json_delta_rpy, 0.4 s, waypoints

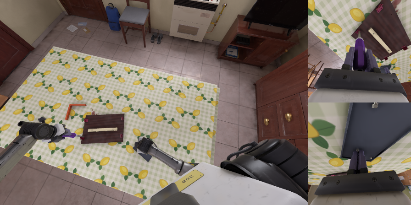R 262 63 20, 17 24 -96, -82 57 0, 2. L 513 406 203, 1 0 -100, 12 -99 0, 29. Base. Camera 209 -26 877, 32 -17 -93, -48 -88 0

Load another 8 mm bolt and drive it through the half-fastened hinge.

{"right": {"position": {"x": -1.0, "y": -0.4, "z": -2.0}, "rotation": {"roll": 0.1, "pitch": 0.0, "yaw": 0.0}, "grip": 0.00}, "left": {"position": {"x": -1.5, "y": -0.5, "z": -4.1}, "rotation": {"roll": -0.1, "pitch": -0.3, "yaw": 0.1}, "grip": 0.00}, "base": {"forward": 0.1, "left": 0.1, "turn_left": 0.0}}
